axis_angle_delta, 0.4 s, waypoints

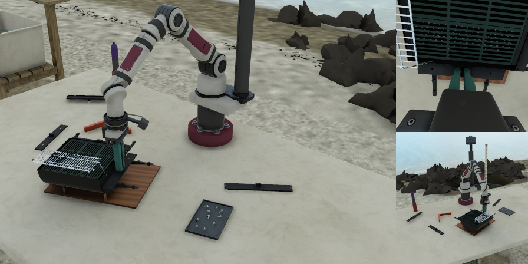R 454 10 94, -1 0 -100, -90 -43 1, 7. Camera 1178 902 839, -68 -55 -49, -64 77 1

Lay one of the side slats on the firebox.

position: 0.1 0.0 -0.4; gripper: 0.0
